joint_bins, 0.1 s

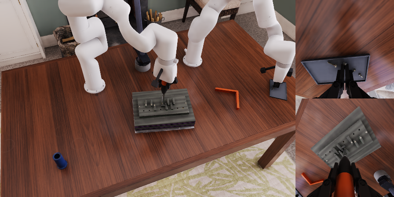R joints 21 -5 20 119 1 65 93, 395 -30 1005, 1 0 -100, -79 -62 0, 30. L joints -52 25 8 124 -8 23 -173, 445 693 790, 11 11 -99, -70 71 0, 2. Camera 1114 -387 1861, -60 23 -77, 35 94 1

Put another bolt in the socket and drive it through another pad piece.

128 128 128 129 128 127 128 0 128 128 128 128 128 128 128 0
